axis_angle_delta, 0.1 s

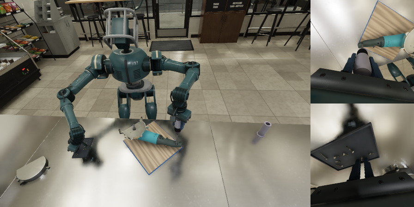R 542 -346 778, -7 -42 -91, 98 -19 1, 12. L 563 304 996, 0 0 -100, -66 -75 0, 38. Base. Camera 1075 204 1618, -75 -2 -67, 2 100 -6

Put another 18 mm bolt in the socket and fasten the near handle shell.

right position: 0.0 0.0 -0.1
left rotation: 0.71 0.70 0.06 0.1; gripper: 0.0
base: 0.0 0.0 0.0
